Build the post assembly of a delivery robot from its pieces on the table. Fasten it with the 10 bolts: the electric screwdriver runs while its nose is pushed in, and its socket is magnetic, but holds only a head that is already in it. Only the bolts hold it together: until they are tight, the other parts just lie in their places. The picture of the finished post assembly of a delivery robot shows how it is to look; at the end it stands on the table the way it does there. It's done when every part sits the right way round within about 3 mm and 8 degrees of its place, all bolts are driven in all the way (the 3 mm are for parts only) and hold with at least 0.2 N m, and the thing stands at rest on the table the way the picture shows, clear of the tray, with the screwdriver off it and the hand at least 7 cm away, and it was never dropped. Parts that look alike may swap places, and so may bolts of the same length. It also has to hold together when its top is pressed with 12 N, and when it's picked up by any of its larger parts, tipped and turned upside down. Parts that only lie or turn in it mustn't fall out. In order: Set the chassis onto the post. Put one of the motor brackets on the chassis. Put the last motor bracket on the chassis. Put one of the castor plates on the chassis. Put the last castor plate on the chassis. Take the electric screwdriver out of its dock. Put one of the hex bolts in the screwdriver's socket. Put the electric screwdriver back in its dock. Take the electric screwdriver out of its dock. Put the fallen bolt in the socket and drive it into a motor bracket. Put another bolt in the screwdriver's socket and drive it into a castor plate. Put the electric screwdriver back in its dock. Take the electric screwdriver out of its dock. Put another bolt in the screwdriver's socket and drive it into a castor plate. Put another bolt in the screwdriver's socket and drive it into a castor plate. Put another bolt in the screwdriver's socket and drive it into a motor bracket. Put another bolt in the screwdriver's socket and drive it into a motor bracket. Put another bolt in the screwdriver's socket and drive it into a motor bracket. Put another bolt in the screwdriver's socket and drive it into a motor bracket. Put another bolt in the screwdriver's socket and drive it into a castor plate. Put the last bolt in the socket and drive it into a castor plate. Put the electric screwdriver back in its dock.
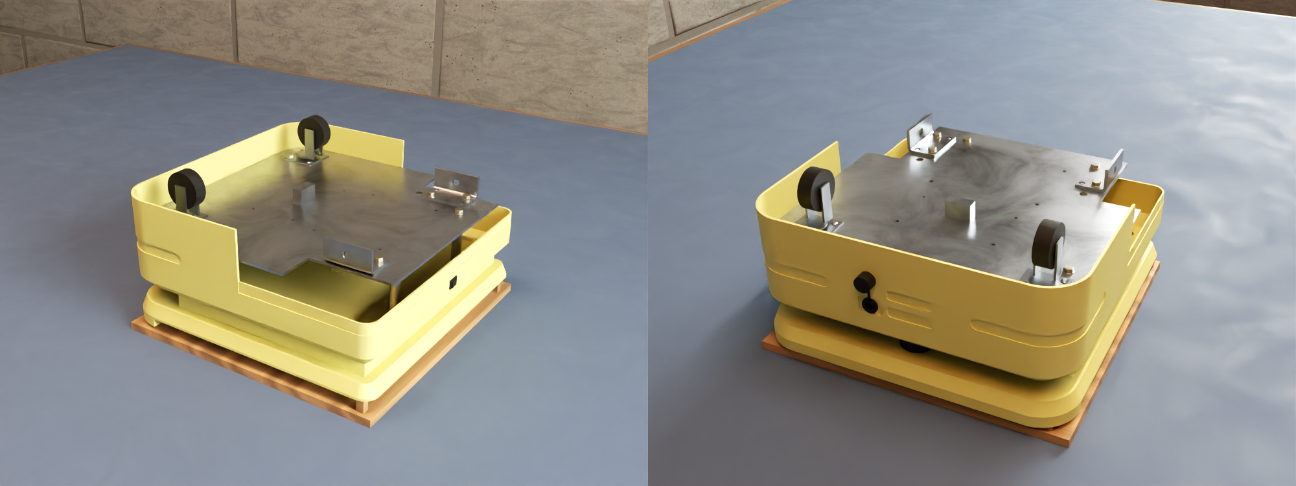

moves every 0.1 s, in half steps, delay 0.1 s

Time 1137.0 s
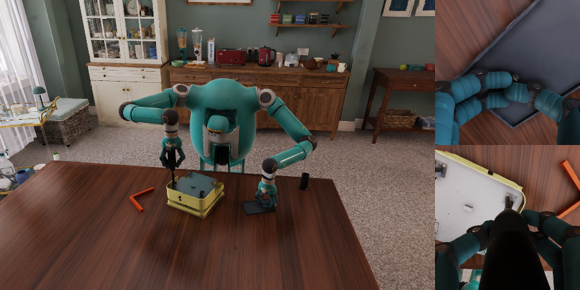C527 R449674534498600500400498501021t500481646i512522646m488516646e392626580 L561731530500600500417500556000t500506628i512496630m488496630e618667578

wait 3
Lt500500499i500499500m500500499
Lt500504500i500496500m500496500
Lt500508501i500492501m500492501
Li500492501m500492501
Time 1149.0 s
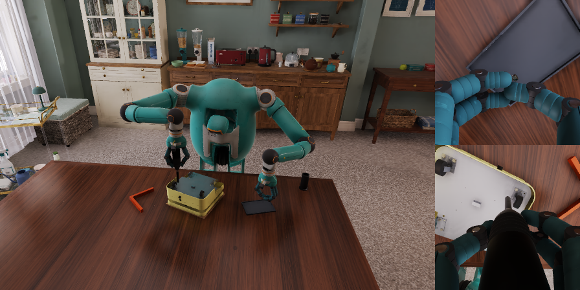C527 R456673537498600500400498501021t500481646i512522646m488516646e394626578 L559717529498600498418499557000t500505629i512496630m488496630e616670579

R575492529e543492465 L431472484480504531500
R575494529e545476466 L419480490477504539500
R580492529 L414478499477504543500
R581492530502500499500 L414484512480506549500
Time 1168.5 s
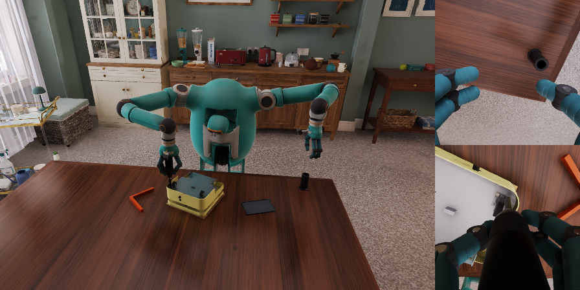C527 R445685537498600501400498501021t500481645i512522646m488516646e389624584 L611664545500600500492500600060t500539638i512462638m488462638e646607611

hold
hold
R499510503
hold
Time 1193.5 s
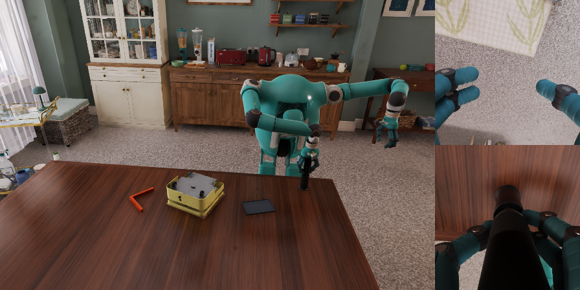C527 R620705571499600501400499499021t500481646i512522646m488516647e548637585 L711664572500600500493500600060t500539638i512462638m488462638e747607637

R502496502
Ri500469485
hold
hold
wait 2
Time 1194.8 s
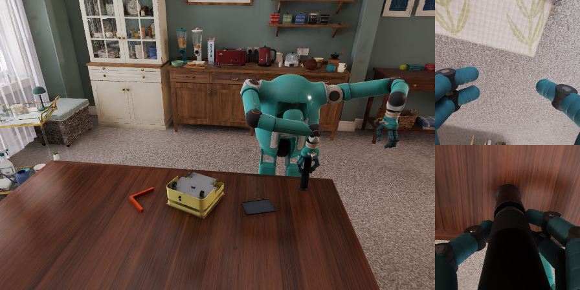C527 R620704571499600501400499499029t500477646i512527647m488520647e548637586 L712664572500600500493500600060t500539638i512462638m488462638e747607637

Rt500486500i500516500m500516500
Rt500490500i500509500m500511500
Ri500500501
Ri500496500m500501500
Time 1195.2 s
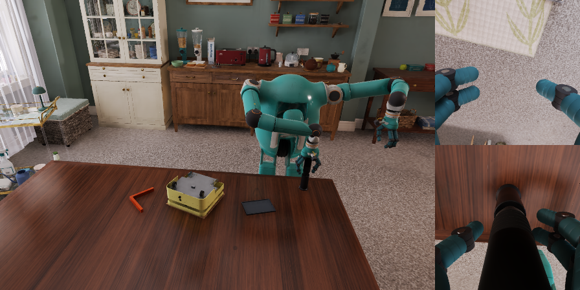C527 R620704571499600501400499499057t500464645i512540646m488535646e548637585 L712664572500600500493500600060t500539638i512462638m488462638e747607637

hold
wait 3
Rt500496500i500503500m500504500
R500490500t500490500i500510500m500510500
R498474500
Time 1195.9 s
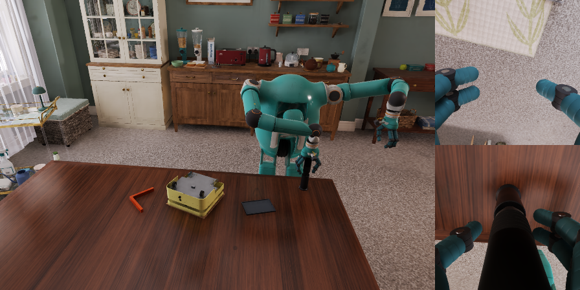C527 R620704571499600501400499499057t500462645i512537646m488536646e548637585 L712664572500600500493500600060t500539638i512462638m488462638e747607637

R498452498
R496438497
R498430498
R500428500
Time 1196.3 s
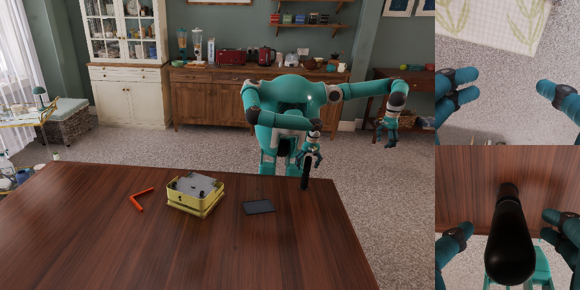C527 R619695571499600501400499499075t500453645i512546646m488545646e547631585 L712664572500600500493500600060t500539638i512462638m488462638e747607637

R500428500
R498432498500500500500
R499448496498500498500
R499466496
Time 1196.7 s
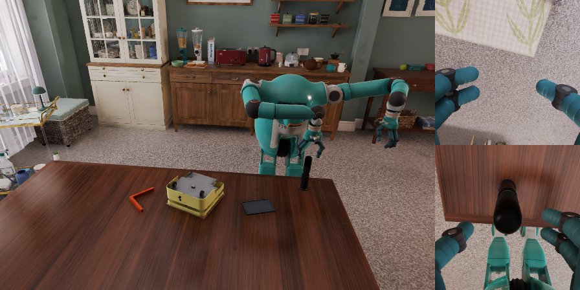C527 R619679571499600501400499499075t500453645i512546646m488545646e546623584 L712664572500600500493500600060t500539638i512462638m488462638e747607637

R498484498
hold
hold
hold
hold
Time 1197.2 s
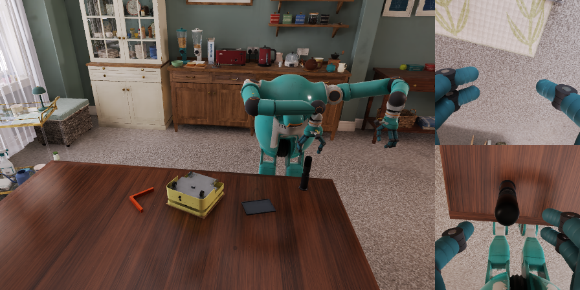C527 R619675570500600500400500499075t500453645i512546646m488545646e546620584 L712664572500600500493500600060t500539638i512462638m488462638e747607637

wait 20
E492495
E470482
E439463
E406443
E380428
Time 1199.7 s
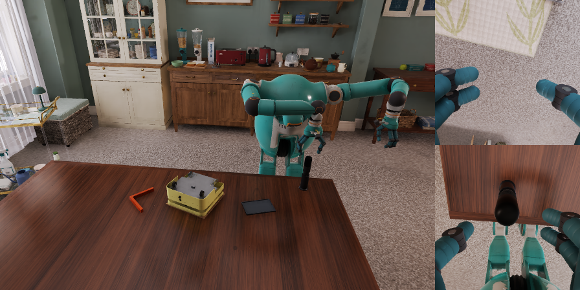C527 R619675570500600500400500499075t500453645i512546646m488545646e546620584 L712664572500600500493500600060t500539638i512462638m488462638e747607637

E366420
E368421
E385431
E414448
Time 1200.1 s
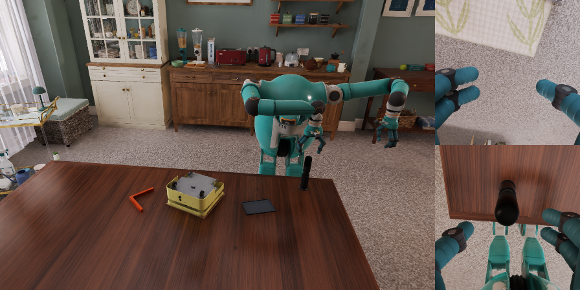C527 R619675570500600500400500499075t500453645i512546646m488545646e546620584 L712664572500600500493500600060t500539638i512462638m488462638e747607637

E449470
hold
hold
hold
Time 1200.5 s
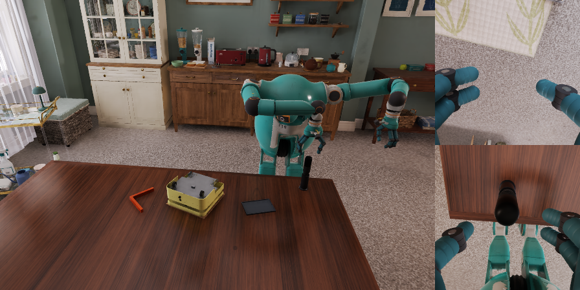C527 R619675570500600500400500499075t500453645i512546646m488545646e546620584 L712664572500600500493500600060t500539638i512462638m488462638e747607637

hold
hold
hold
hold
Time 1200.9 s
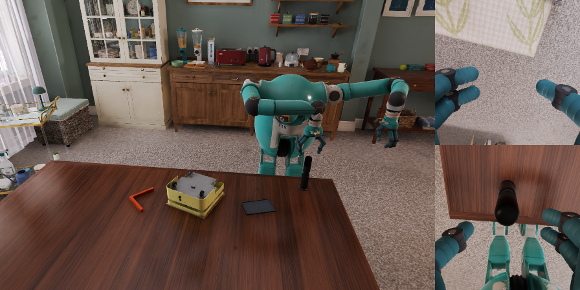C527 R619675570500600500400500499075t500453645i512546646m488545646e546620584 L712664572500600500493500600060t500539638i512462638m488462638e747607637

hold
hold
hold
hold
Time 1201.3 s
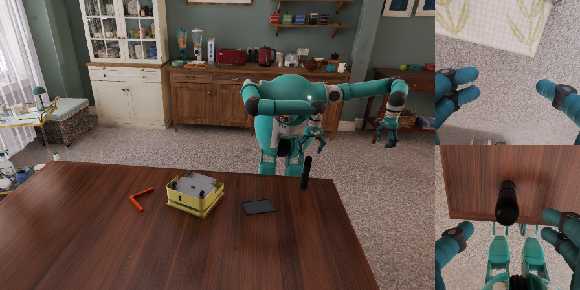C527 R619675570500600500400500499075t500453645i512546646m488545646e546620584 L712664572500600500493500600060t500539638i512462638m488462638e747607637

done
